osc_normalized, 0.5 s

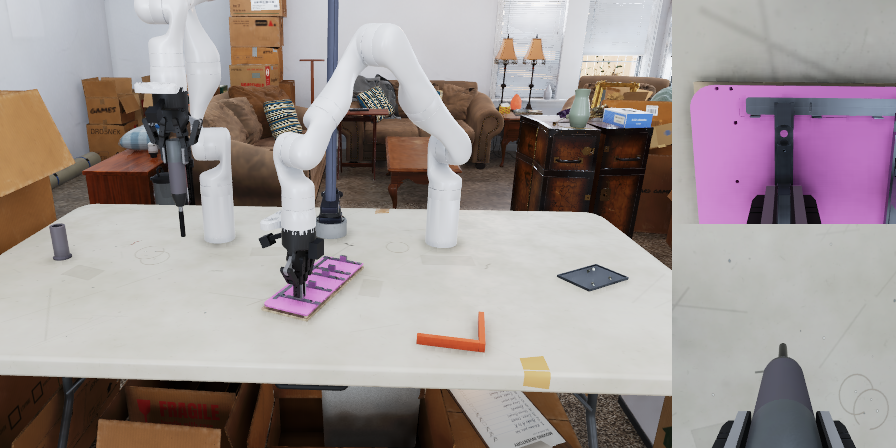R 378 -330 327, -1 -1 -100, -12 -99 1, 38. L 478 -42 47, 0 0 -100, -92 38 0, 7. Camera 1581 92 585, -94 -4 -33, -5 100 0

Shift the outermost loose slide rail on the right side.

[0.000, 0.000, 0.000, 0.000, 0.000, 0.000, 0.34, -0.005, -0.016, -0.021, 0.000, 0.000, 0.000, 1.00]
